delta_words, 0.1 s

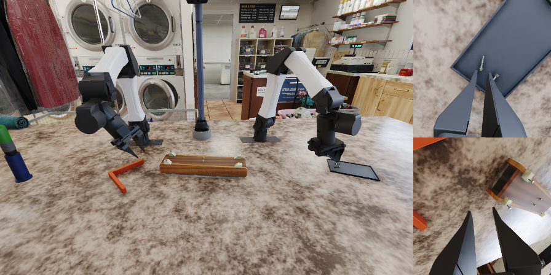R -240 313 572, 55 84 4, 63 -44 65, 28. L 501 374 625, 24 97 2, 10 -1 -99, 14. Camera 1167, 0 41 91, 100 1 0

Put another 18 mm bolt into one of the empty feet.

R right 0 open 1 L right 2 down 3 away 1 tipaway 0 close 1
